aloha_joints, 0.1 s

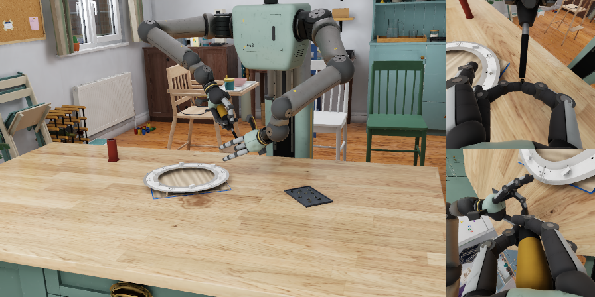R joints 92 35 -116 120 -20 -16 -90, 475 59 185, 24 68 -69, -23 -65 -72, 22, tips 0 -7 144, 23 -5 141, 0 33 146, -23 -7 141. L joints 61 39 -81 65 -68 46 92, 500 122 92, -31 -82 -48, -94 35 0, 0, tips 0 10 128, 23 -78 145, 0 -5 130, -23 -78 145. Torso joints 760. Base. Camera 1987 1095 622, -78 -56 -28, -57 82 -4
[1.062, 0.680, -1.421, 1.142, -1.195, 0.797, 1.611, 0.00, 0.000, 0.010, 0.128, 0.023, -0.078, 0.145, 0.000, -0.005, 0.130, -0.023, -0.078, 0.145, 1.602, 0.618, -2.020, 2.092, -0.350, -0.274, -1.571, 0.17, 0.000, -0.007, 0.144, 0.023, -0.005, 0.141, 0.000, 0.033, 0.146, -0.023, -0.007, 0.141, 0.760, 0.000, 0.000, 0.000]

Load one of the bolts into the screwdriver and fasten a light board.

[1.059, 0.684, -1.412, 1.155, -1.194, 0.790, 1.620, 0.00, 0.000, 0.006, 0.126, 0.023, -0.077, 0.145, 0.000, 0.001, 0.126, -0.023, -0.078, 0.145, 1.604, 0.617, -2.020, 2.093, -0.352, -0.274, -1.568, 0.05, 0.000, 0.014, 0.132, 0.023, -0.007, 0.140, 0.000, 0.006, 0.139, -0.023, -0.007, 0.140, 0.760, 0.000, 0.000, 0.000]
